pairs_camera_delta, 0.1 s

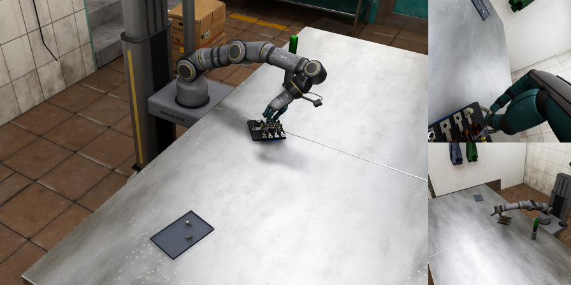R 188 -72 1532, -30 68 67, -82 16 -54, 1, tips 13 28 105, 14 46 106, 6 37 60. Base. Camera 949, 1 -79 -61

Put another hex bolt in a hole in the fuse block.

position x=+2 y=+2 z=-1 rotation rx=+5.6 ry=-10.4 rz=-0.4 grip=-1 thumb thumb_x=+0 thumb_y=+2 thumb_z=-1 index index_x=+0 index_y=-2 index_z=-1 middle middle_x=+0 middle_y=+0 middle_z=+1 | base forward=+0 left=+0 turn_left=+0.0
